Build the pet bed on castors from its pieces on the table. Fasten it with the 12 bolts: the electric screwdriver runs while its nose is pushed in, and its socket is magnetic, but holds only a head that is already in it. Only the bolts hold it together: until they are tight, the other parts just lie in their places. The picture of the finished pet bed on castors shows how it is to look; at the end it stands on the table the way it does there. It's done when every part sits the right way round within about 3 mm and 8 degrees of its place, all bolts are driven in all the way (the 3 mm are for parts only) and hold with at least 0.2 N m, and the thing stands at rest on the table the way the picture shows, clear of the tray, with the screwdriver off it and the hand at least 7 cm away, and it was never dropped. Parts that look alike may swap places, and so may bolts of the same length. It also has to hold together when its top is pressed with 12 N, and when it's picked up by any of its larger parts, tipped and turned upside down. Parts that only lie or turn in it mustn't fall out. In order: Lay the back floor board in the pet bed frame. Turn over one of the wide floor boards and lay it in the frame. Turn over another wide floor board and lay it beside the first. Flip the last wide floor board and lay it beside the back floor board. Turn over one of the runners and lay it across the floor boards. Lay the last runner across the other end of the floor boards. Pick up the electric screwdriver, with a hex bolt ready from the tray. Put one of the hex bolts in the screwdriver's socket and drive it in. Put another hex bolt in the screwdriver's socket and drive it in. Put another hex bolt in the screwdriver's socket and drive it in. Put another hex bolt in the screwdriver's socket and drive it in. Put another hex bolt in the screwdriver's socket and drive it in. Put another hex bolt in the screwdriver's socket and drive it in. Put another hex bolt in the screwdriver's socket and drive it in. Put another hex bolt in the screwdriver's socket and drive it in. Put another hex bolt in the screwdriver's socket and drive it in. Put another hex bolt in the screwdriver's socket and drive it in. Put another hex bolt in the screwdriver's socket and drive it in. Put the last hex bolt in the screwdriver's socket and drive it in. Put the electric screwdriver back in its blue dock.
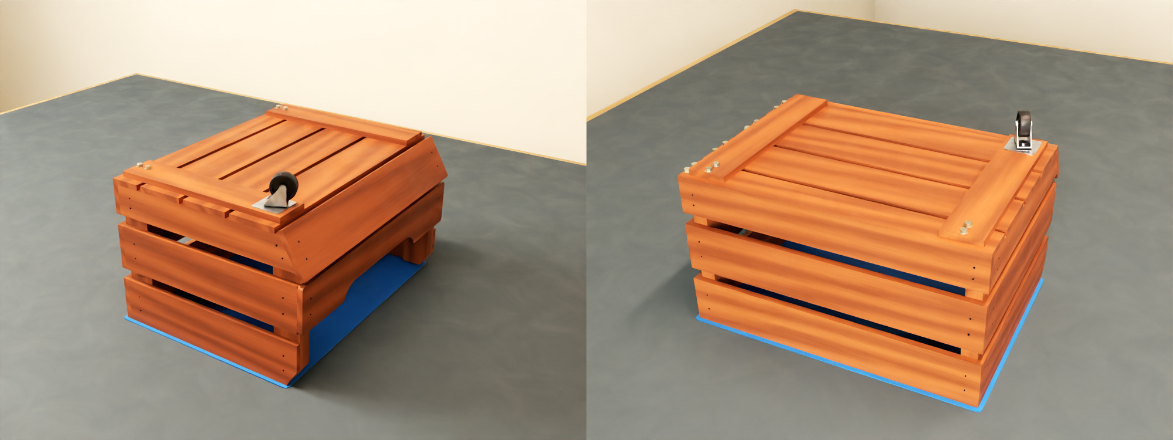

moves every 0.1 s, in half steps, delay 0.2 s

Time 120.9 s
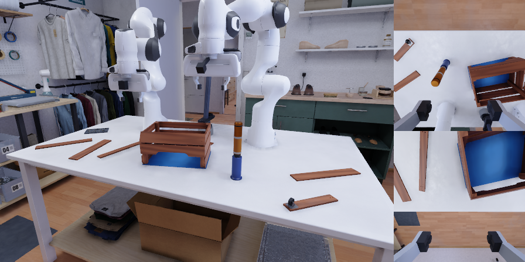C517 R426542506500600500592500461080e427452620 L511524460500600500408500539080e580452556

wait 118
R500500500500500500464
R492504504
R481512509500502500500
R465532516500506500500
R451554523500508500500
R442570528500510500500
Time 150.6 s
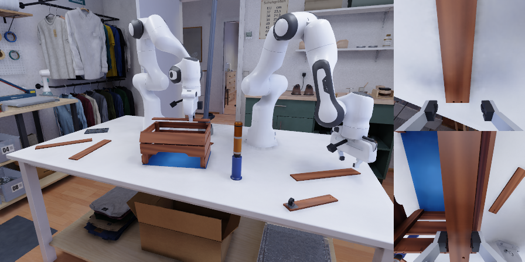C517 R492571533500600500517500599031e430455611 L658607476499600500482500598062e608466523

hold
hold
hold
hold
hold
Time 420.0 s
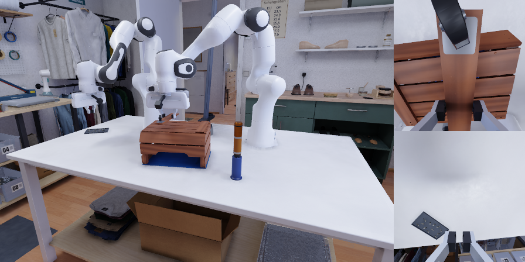C517 R340573593500600499442499419009e413452652 L461564516501600500403501525036e559457555

R466526598500540502500 L443532554500490500500
R470528596500538502500 L462528534500494500500
R472532596502538500500 L481520515500496502500
R474536596502536500500
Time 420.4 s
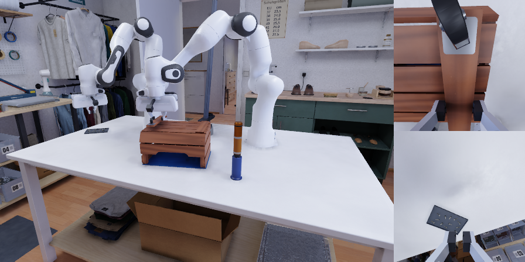C517 R333579613500600499420499439009e413452652 L449570527501600500402501517036e548462557

R477540588502534500500 L498500500
R484542573502528500500
R486542561502524502500
R487542551502520502500
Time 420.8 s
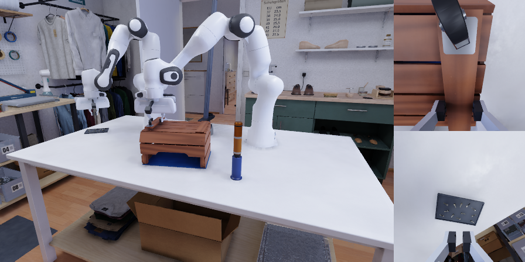C517 R328587632501600499408500461009e406452644 L448571528500600500401500516036e548462557

R488544539502516502500e444522401
R490548533502514500500
R493550524502510500500 L500500500
R497544514500506500500
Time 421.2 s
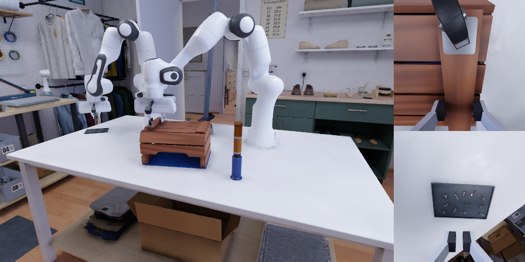C517 R325596642500600500404500474009e395456625 L448571528500600500401500516036e548462557

R498532506
R500516502
hold
hold
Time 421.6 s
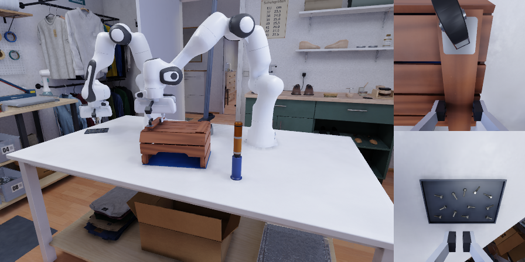C517 R325603643500600499403500476009e387461620 L448571528500600500401500516036e548462557

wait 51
R500498500500498500500 L498502500
R498494500500490500500 L496504500
R496490498500480500500 L494508500
R494492496500464500500 L492510500500500502500
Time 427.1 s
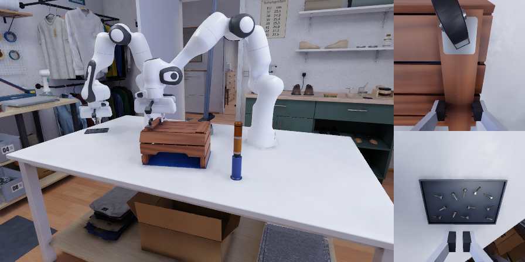C517 R325603643500600500403500475009e387461621 L448572528500600500401500516036e547463556

R492498492500452500500 L492510502
R490502493500446500500 L496508500
R490504493500444500500
R492508492500442500500 L502504500
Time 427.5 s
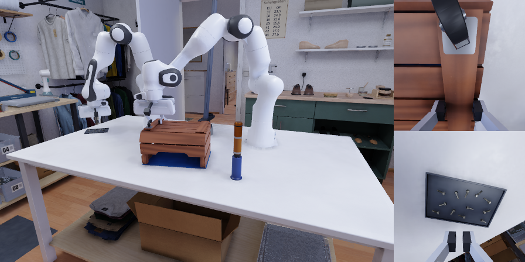C517 R323601642500600500414500448009e388460622 L446574528500600500401500516036e546464556

R491510491500442500500 L500504502
R489510491500442500500 L498504502
R490510493500442502500
R492512492500444502500 L498502498
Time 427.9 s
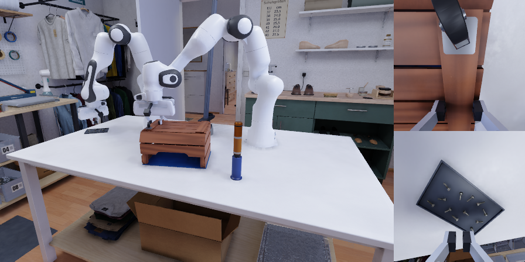C517 R321603641500600500445500417009e385461623 L446574528499600500401499516036e545464556

R492514492500446500500
R492516492500446500500 L500502498
R492516494500454500500 L502502498
R496516494500468500500
